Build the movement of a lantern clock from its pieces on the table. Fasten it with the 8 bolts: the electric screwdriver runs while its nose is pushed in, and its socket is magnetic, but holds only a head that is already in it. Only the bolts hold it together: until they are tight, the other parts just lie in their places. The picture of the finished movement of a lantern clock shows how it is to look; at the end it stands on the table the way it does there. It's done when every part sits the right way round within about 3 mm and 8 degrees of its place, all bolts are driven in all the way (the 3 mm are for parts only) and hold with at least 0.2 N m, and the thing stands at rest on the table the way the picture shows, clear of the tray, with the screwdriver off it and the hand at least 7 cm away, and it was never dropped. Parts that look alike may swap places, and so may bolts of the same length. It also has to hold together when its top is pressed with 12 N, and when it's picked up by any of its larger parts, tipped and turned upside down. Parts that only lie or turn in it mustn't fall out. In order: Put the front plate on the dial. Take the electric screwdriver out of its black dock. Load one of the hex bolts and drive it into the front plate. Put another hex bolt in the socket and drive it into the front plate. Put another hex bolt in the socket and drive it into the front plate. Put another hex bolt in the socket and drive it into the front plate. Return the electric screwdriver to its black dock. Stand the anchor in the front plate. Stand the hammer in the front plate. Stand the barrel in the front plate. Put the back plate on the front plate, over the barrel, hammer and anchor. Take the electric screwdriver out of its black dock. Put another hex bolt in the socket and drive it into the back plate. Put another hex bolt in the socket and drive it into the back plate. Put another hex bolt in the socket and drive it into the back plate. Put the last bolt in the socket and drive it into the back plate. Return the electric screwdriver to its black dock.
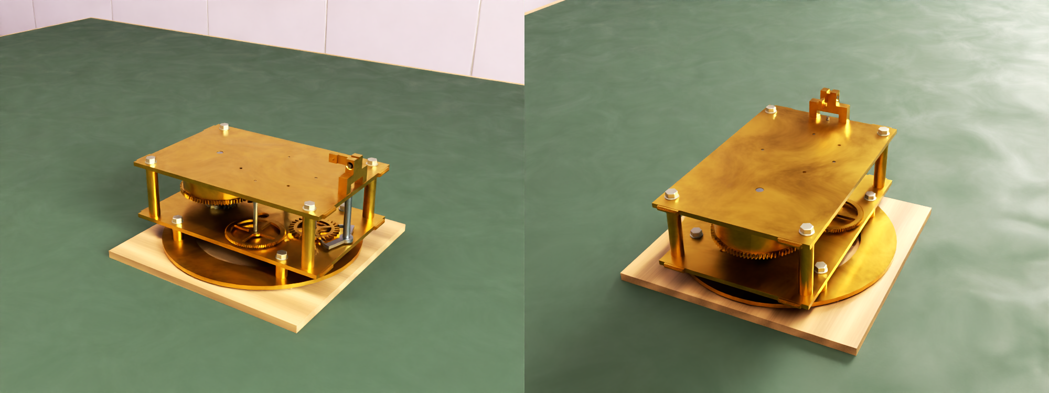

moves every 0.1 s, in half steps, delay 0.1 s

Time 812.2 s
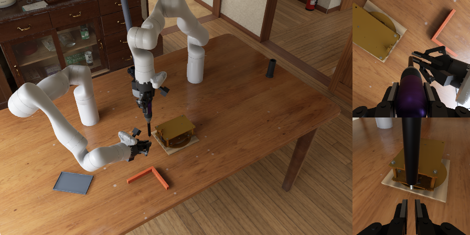C544 R468782491555550567578499438010e372685457 L471729496501600499463499407034e497654571

R480446475 L564492534
R471444472485500510500e501416546 L586500543
R452470467468500525500 L594498546
R440492465453500538500 L598496545
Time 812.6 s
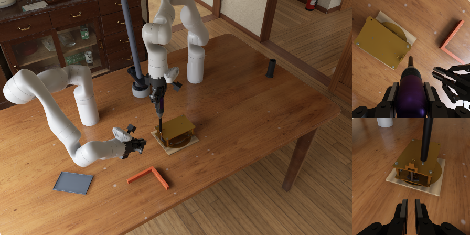C544 R463773485552558563578497437010e371676462 L485728503501600498463499407034e503645579

R432508466450500542500 L595496548
R431506462446498543500 L595496548
R429508463446498543500 L592494546
R433502462448500543500 L588500543
